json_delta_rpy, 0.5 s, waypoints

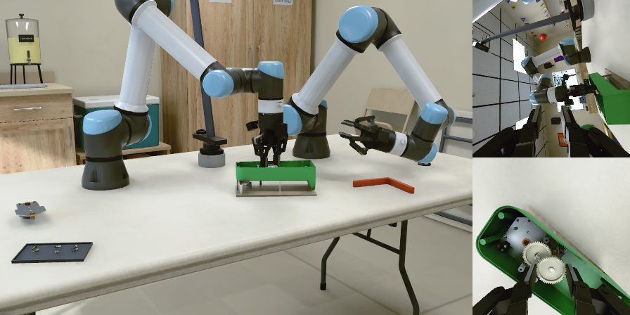R 394 -9 93, 1 0 -100, -20 98 0, 45. L 432 266 170, -42 -86 29, 14 -38 -92, 30. Camera 1699 -909 452, -84 50 -21, 51 86 0

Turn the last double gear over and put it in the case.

{"right": {"position": {"x": 0.0, "y": 0.1, "z": -4.7}, "rotation": {"roll": -0.1, "pitch": 0.1, "yaw": 0.0}, "grip": 0.41}, "left": {"position": {"x": 0.0, "y": -0.1, "z": 0.1}}}
